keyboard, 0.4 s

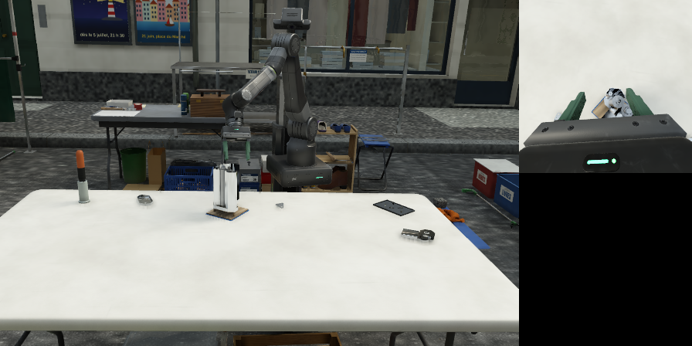R -76 512 1772, 9 83 -56, -96 -6 -26, 75. Base. Camera 1518, 1 31 95, 100 -2 0

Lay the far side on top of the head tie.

> d88 r2 s22 i3 q6 j3
